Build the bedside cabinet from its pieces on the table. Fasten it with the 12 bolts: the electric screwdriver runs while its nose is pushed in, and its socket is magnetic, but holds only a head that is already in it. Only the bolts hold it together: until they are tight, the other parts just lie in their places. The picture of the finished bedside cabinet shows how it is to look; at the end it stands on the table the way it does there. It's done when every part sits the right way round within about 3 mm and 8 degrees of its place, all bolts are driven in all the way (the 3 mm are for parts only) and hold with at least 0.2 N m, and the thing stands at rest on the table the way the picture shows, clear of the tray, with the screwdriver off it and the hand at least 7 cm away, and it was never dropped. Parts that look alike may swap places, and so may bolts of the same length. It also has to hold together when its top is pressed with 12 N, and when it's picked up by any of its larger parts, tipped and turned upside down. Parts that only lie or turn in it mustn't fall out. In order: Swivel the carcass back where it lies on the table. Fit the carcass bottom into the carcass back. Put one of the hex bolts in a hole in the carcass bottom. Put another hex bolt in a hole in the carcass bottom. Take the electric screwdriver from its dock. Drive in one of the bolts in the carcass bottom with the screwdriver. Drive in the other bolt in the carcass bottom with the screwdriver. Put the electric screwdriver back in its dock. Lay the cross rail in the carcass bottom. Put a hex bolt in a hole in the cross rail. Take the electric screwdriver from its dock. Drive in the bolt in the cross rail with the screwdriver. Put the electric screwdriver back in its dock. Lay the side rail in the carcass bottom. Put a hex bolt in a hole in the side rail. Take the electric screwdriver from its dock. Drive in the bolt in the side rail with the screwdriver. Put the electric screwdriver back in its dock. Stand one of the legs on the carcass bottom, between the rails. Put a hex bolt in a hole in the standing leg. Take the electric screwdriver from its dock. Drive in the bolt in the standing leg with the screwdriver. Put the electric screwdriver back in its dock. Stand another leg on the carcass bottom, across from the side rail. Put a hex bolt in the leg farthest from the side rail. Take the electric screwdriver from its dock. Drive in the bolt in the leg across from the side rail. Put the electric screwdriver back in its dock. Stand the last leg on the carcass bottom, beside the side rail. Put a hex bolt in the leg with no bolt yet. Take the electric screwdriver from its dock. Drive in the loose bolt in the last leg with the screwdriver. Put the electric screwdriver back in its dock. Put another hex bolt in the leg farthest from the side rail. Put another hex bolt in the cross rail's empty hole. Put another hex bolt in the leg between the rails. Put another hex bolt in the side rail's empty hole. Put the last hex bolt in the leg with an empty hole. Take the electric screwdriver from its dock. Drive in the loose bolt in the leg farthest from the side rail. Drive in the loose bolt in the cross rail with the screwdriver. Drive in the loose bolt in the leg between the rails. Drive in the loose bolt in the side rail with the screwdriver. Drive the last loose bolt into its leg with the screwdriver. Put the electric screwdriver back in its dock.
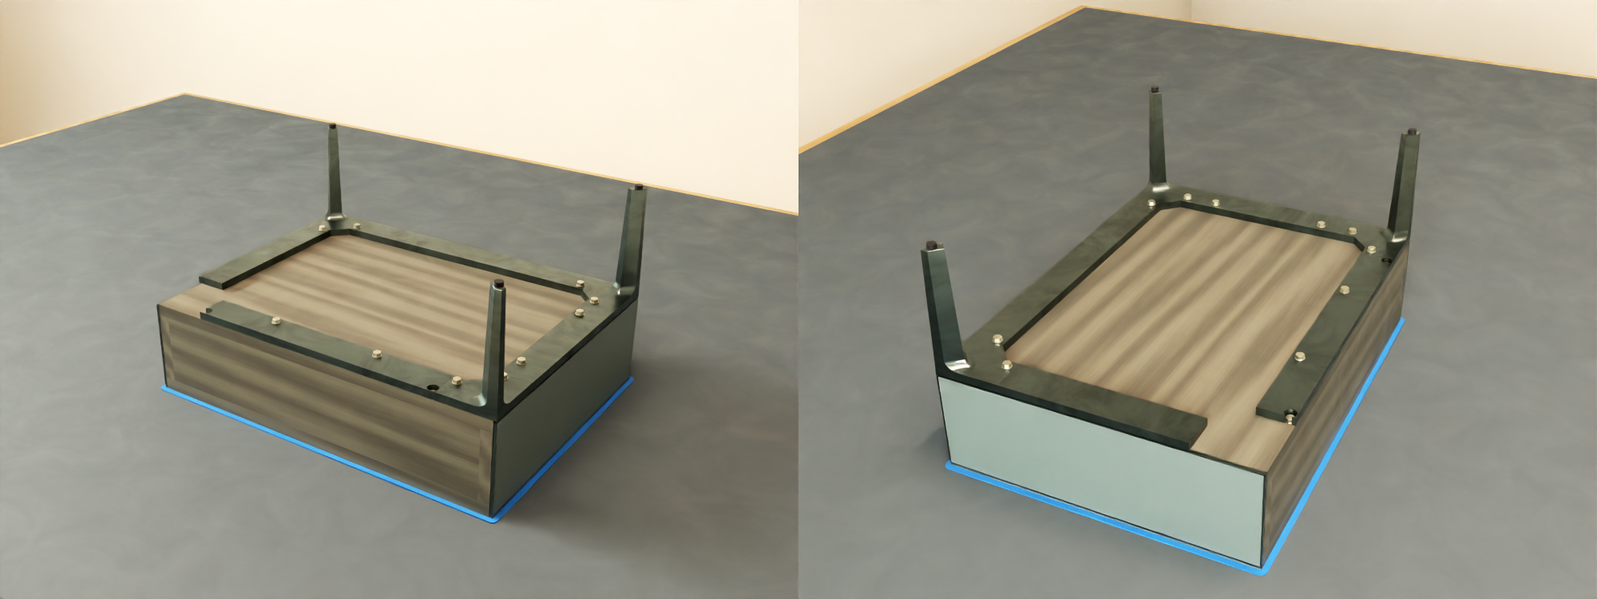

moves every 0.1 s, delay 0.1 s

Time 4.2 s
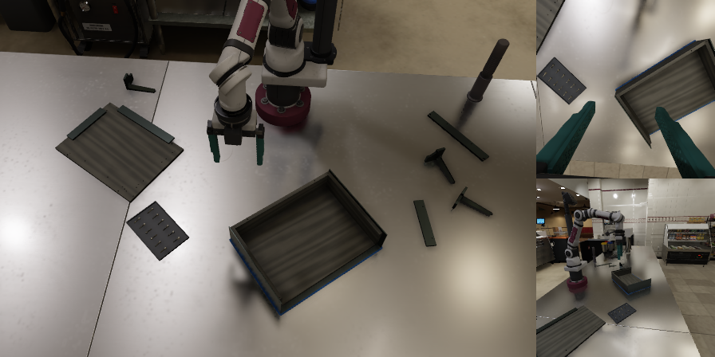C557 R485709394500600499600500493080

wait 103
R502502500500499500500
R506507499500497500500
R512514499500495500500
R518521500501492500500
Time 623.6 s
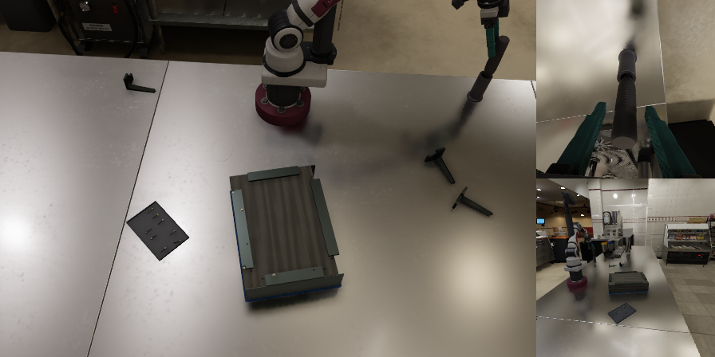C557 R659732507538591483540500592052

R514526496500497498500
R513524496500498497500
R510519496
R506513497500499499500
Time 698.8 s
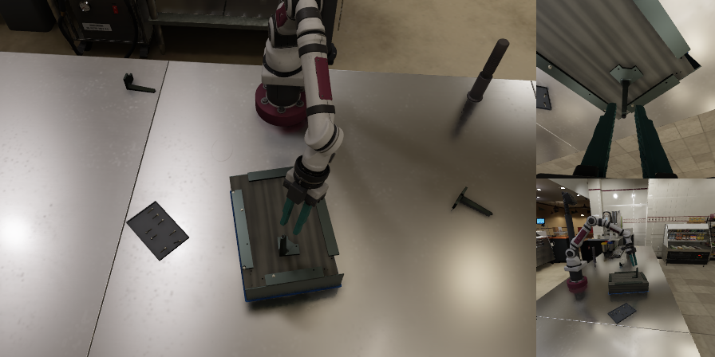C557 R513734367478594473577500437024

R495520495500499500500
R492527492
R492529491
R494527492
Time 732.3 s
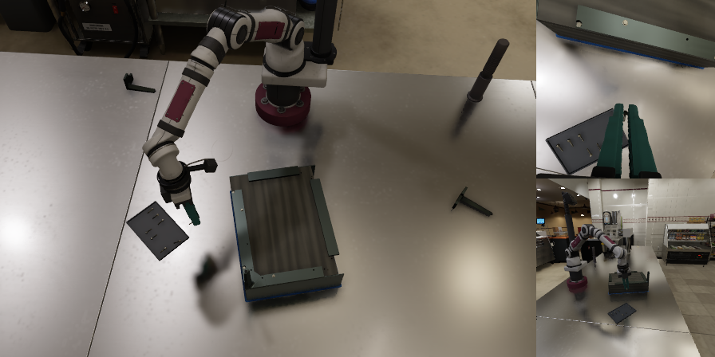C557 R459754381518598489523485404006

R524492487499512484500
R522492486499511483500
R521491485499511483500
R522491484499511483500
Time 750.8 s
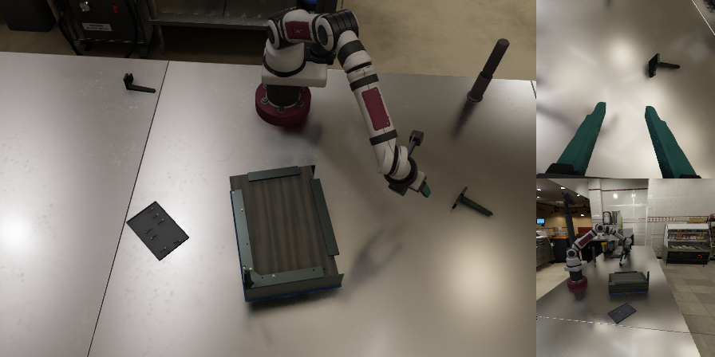C557 R592746402543586527578480440052

R529497529492484504500
R527497530492484504500
R525496531492483504500
R524496531492483503500
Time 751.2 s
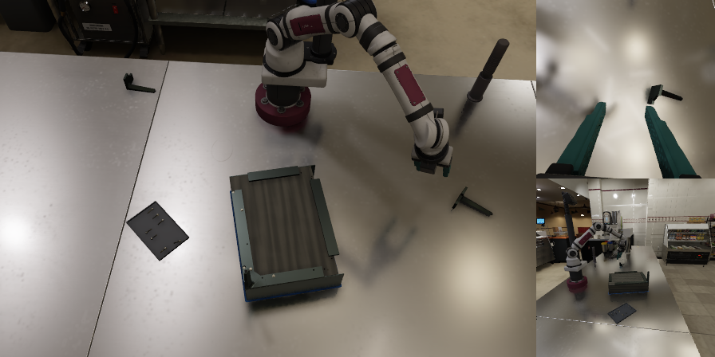C557 R605744416529593525592480466052

R525494530491484503500
R525492529491484502500
R525492530491483502500
R524492531492483501500
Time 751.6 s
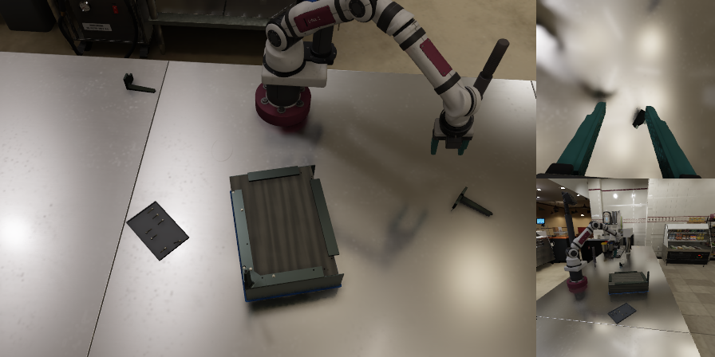C557 R615741428520596518598481492052

R523491532492483501500
R523491533491484501500
R522491534491484500500
R521491536491483499500
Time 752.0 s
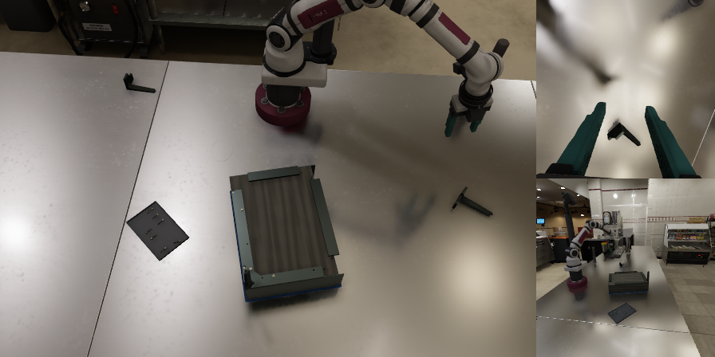C557 R625738442515598509597484518052

R521491538491483499500
R522490538491483499500
R522490538492484499500
R521491538492484498500
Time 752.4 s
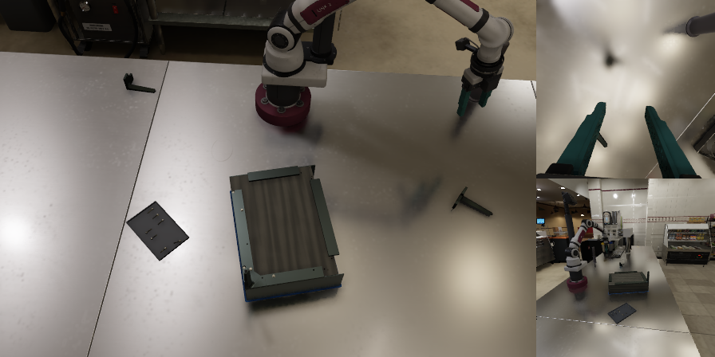C557 R634734458515599499589487543052

R521492540492483497500
R521492541492483497500
R520490541492483497500
R518489541492483496500
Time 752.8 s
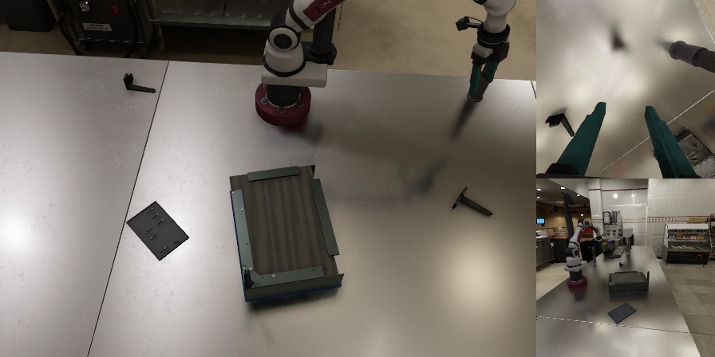C557 R643730474520598490576491565052

R516489543492483495500
R515490545492484495500
R516489547492484495500
R516491545493484496500
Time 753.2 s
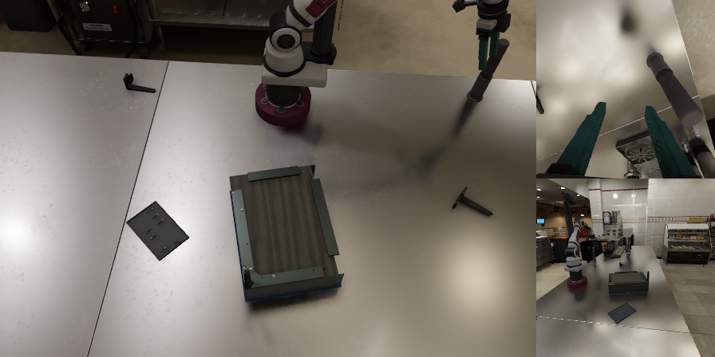C557 R649725493529594484557496582052

R515497538494486496500
R513504529496489496500
R512510520498492497500
R511513511499495498500
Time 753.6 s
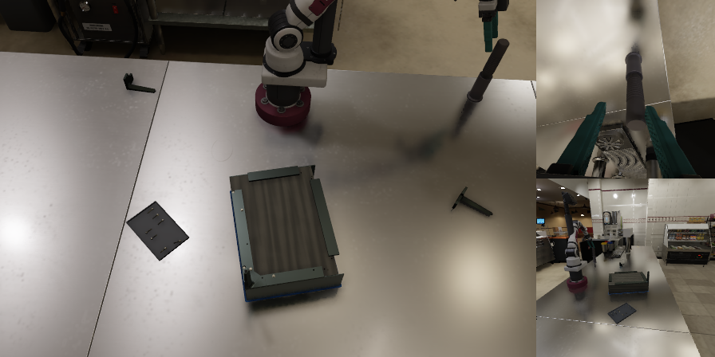C557 R655726506536592483543500590052

R509513504
R505511500500499499500
hold
R500501499500500500500
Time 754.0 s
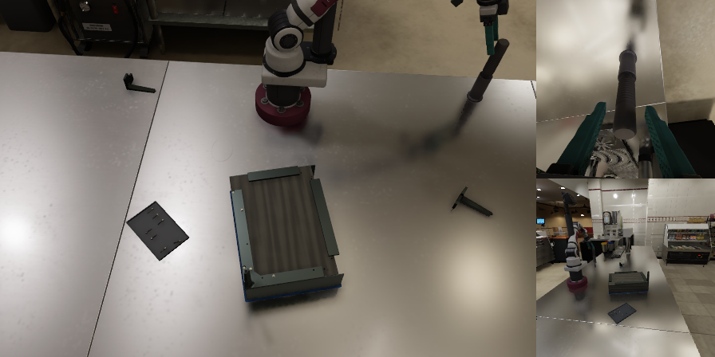C557 R657730507538591483541500591052

hold
hold
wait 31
R501502500
R503507499
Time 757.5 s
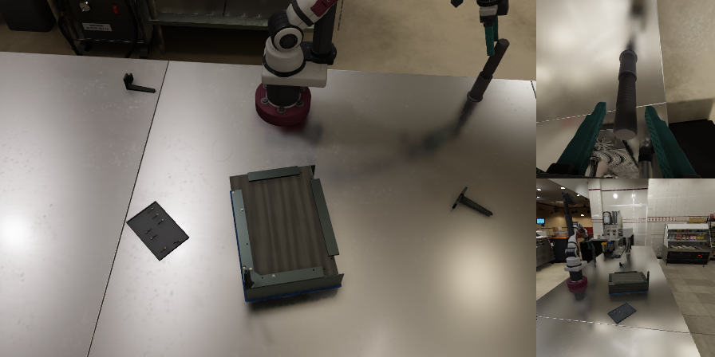C557 R657730507537591483541500591052

R506514498
R511522495
R514528494
R514529494
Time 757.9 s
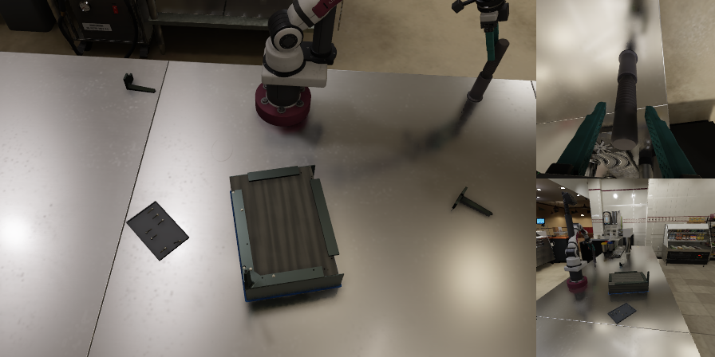C557 R661737506537591483541500591052

R512526495
R508518497
R504510499
hold
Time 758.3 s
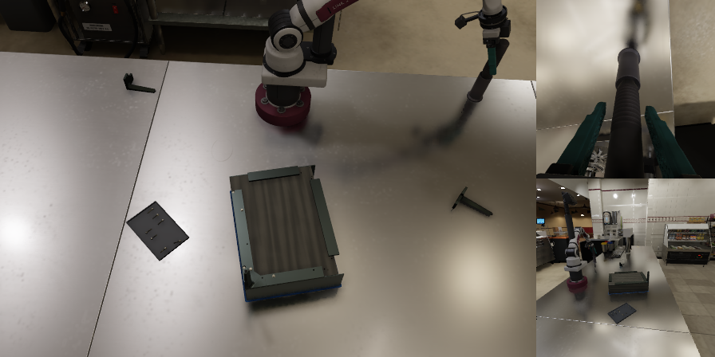C557 R665747504537591483541500591052

hold
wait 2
R500500500500500500460
R500500500500500500460
R500500500500500500460
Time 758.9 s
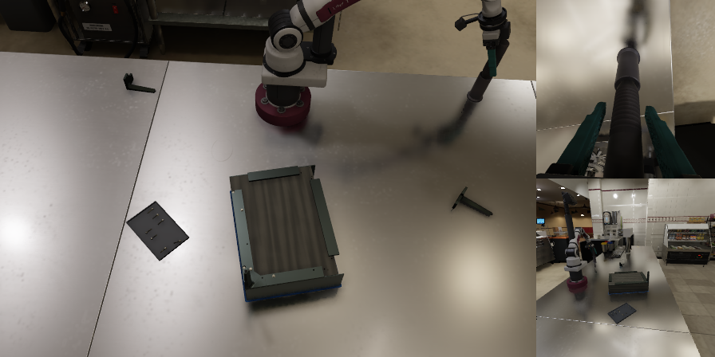C557 R665747504537591483541500591052

R500500500500500500460
R500500500500500500468
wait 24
R500499500
R499496500
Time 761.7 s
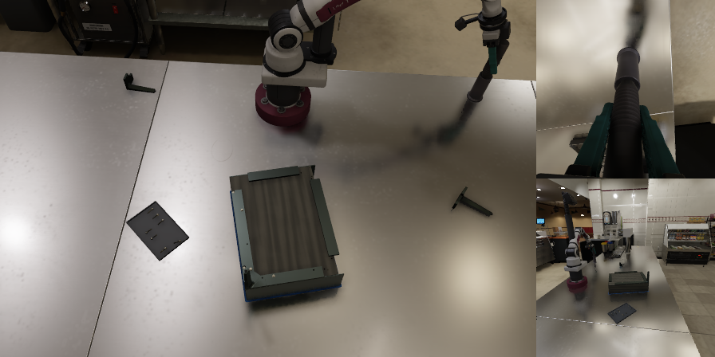C557 R665747504537591483541500591032

R499491500
R500485501
R500477501
R499468501
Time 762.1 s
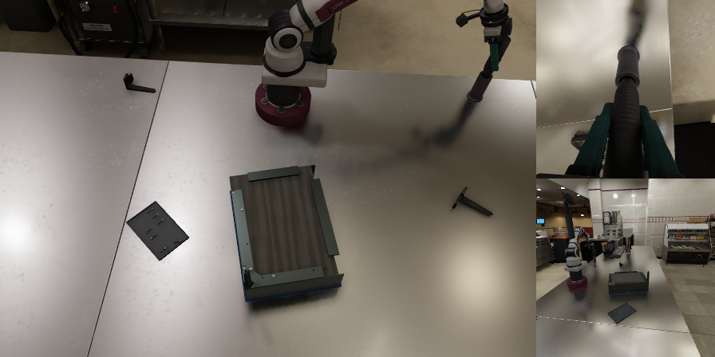C557 R665742504537591483541500591032

R499462500
R500457499
R500458492
R500463483500501501500
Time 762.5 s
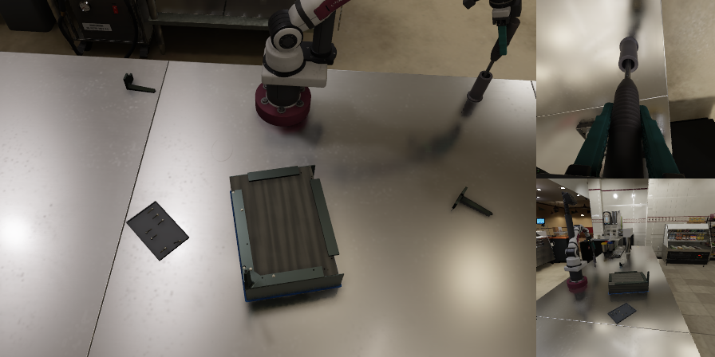C557 R664725503537591483541500591032

R500472472
R500483462500502502500
R499492454500503502500
R496499451499503502500
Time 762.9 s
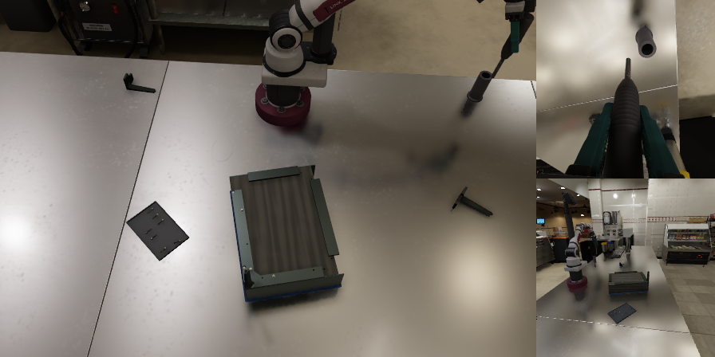C557 R664717488534592483543501590032

R493501448499503502500
R490499445500503502500
R488498444500503502500
R487498446500503502500
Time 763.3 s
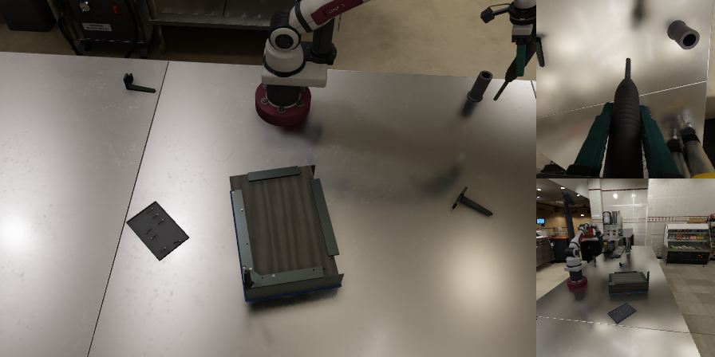C557 R660717466531593482547502588032

R486499448500503503500
R484500448500503502500
R482500447500503502500
R478501446501503502500
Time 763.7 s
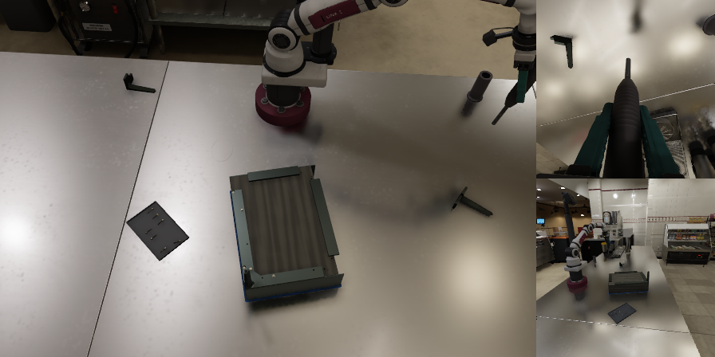C557 R655717447528594481550502587032

R475501447501503501500
R472500451500503501500
R471499453500503501500
R471498452500503501500
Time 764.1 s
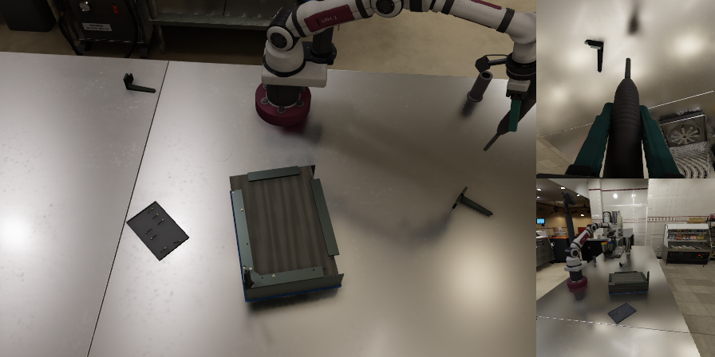C557 R643718423526595482553502585032

R471498453501503501500
R470500455501503501500
R468501456500503501500
R466501459500503501500
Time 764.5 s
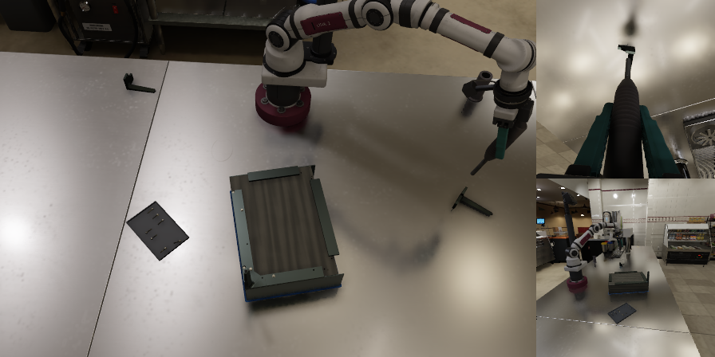C557 R632718406524595483556501583032

R463500460501503500500
R462499460501503500500
R461498462
R460497464500502500500
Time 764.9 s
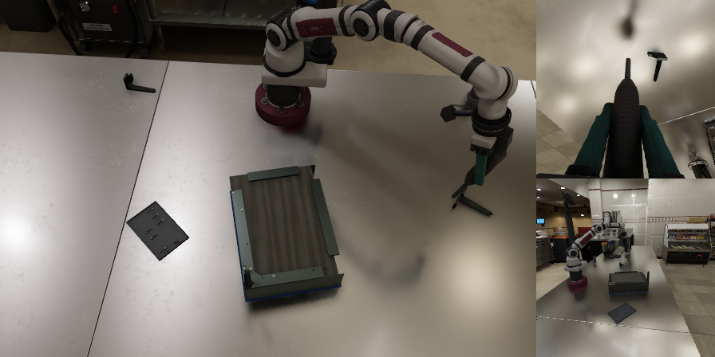C557 R616718389524596483559499581032

R458498466500503500500
R455499467500503500500
R454500468500503500500
R453499470500503499500
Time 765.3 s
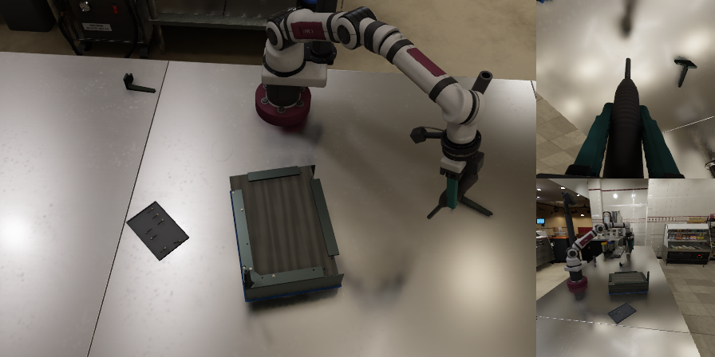C557 R596718373524595483562498578032

R453499472
R452498474499502499500
R451499475499503499500
R450499478499503499500
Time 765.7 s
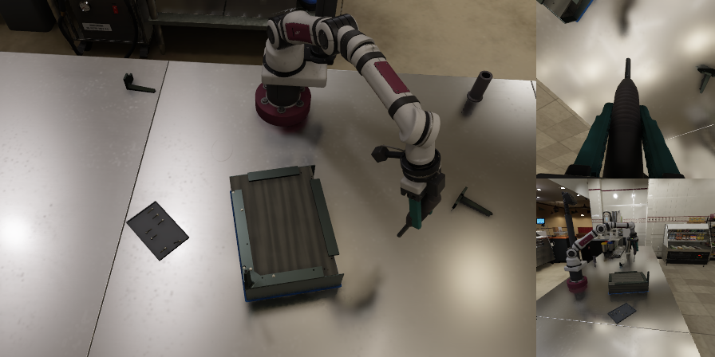C557 R578718363526595481564497576032

R449499480499503500500
R447498482499503500500
R445498484499503499500
R445500486499502499500
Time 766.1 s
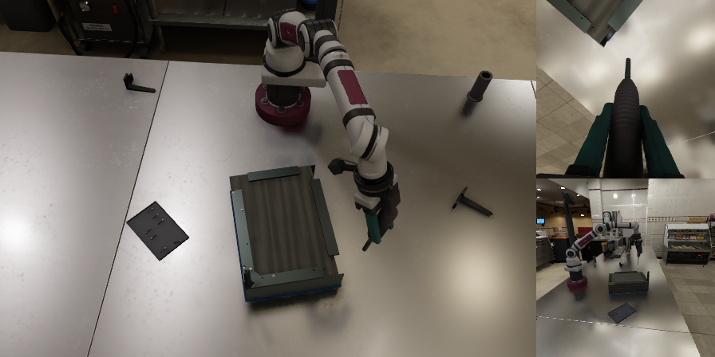C557 R556717354526594479567497574032

R445499487498502499500
R446497488498503499500
R447496490498503499500
R446498494498503500500
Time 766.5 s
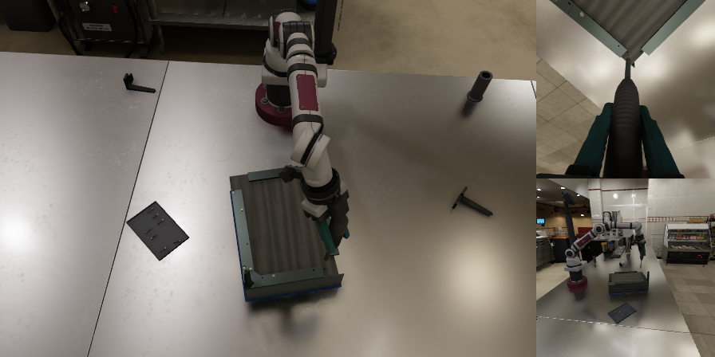C557 R531717349528593476570497571032

R445499497498503500500
R444498499498503499500
R446498499498503499500
R452500500497502500500
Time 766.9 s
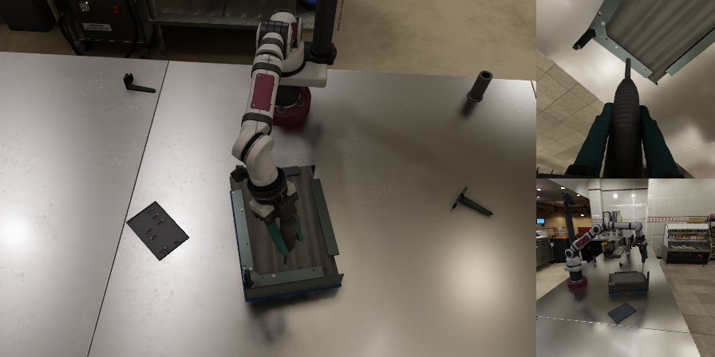C557 R508716348529592472573498569032

R460503502498502500500
R470506503499502500500
R480507503
R490507502
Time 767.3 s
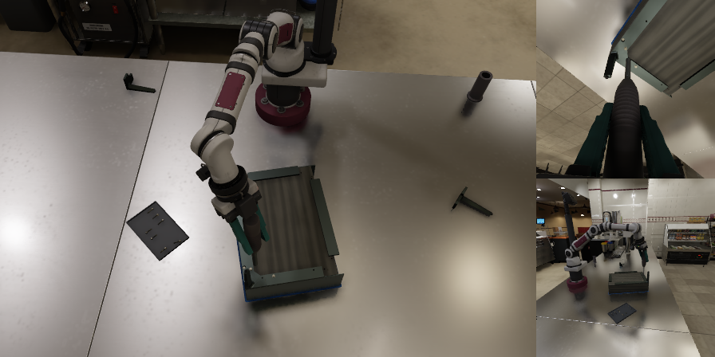C557 R495718348528591469574500567032

R497505501
hold
R501499500499500500500
hold
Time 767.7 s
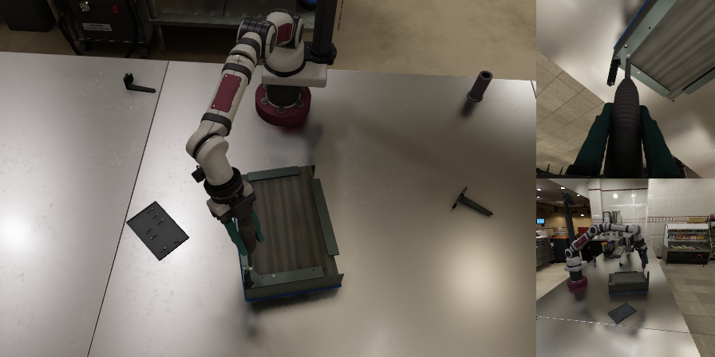C557 R494720349528591469574500567032

R500499500
hold
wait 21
R499502501
R499506502
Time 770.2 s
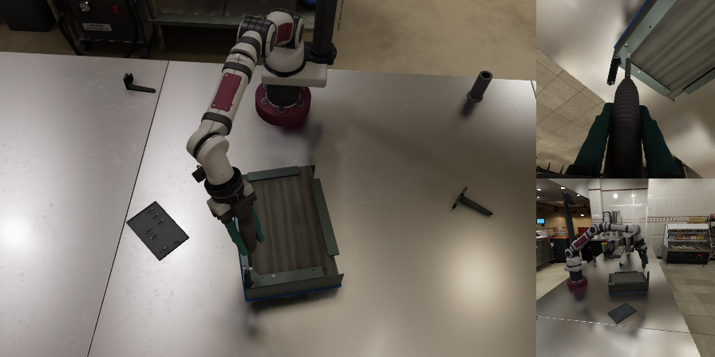C557 R494720349528591468574500567032

R499507501
R499506501
R499504501
hold
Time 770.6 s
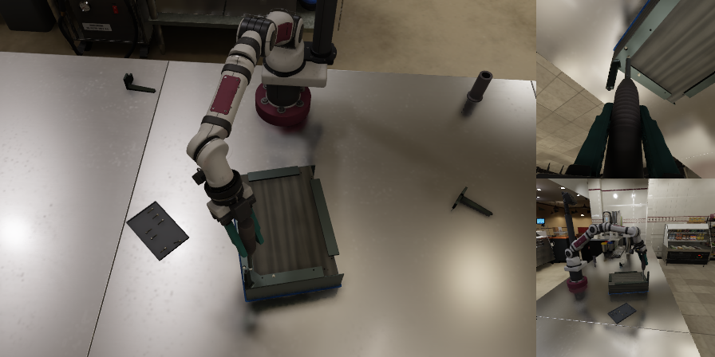C557 R493723349528591468574500567032

R500501500
R500502500
R500503500
R500502500
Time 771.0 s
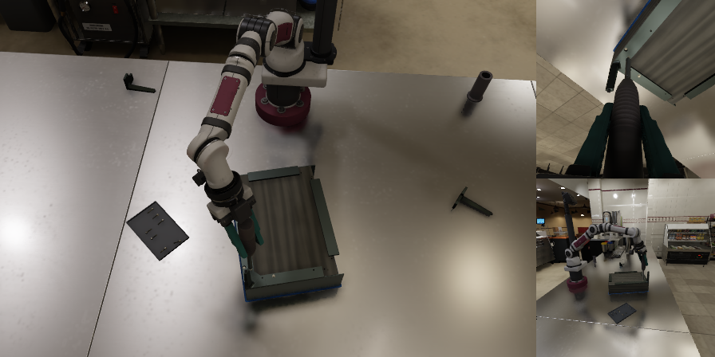C557 R493724349528591469574500567032

R500501500
R500502500
R500502500
R500502500
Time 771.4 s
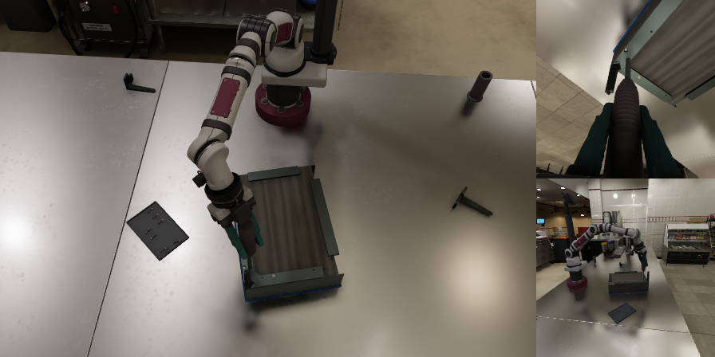C557 R493726349528591468574500567032

R500502500
R500504500
hold
hold
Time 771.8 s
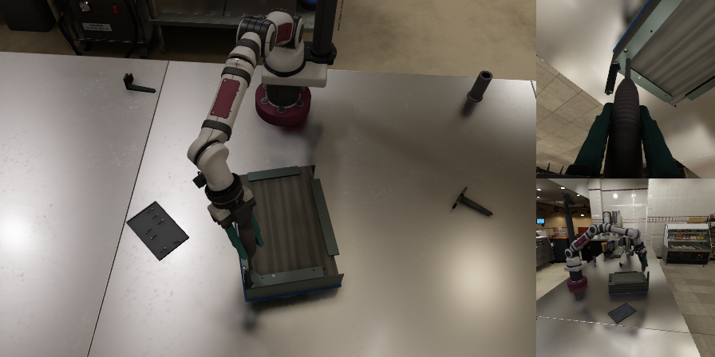C557 R493726349528591468574500567032

R500503500
R500504500
hold
hold
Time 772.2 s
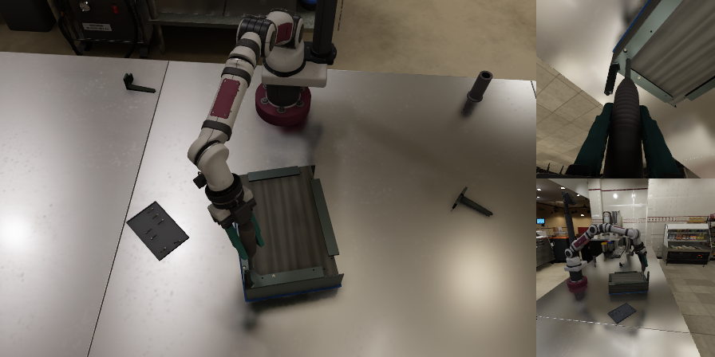C557 R493726349528590468574500567032

R500503501
R500504500
hold
hold
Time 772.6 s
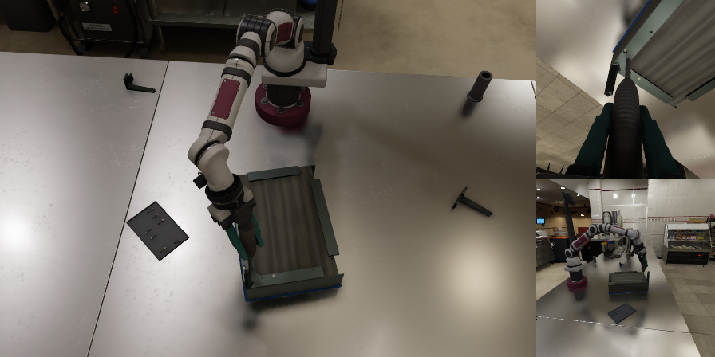C557 R493727349528591468574500567032

R499503500
R499504500
hold
hold
